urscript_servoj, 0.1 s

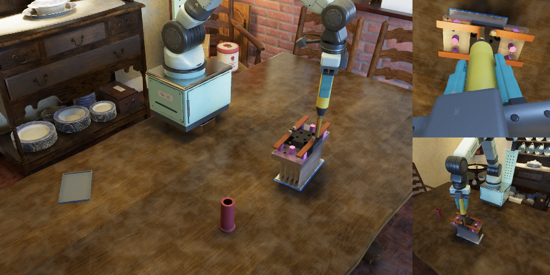R joints -5 33 2 85 -1 62 -19, 530 30 321, -1 0 -100, 45 -89 0, 36. Camera 1024 -1010 877, -57 61 -55, 73 68 0
servoj([-0.0901, 0.5827, 0.0333, 1.4839, -0.0206, 1.0804, -0.3388])
rq_move(159)

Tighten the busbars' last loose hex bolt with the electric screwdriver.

servoj([-0.0895, 0.5813, 0.0339, 1.4916, -0.0201, 1.0686, -0.3397])
rq_move(186)
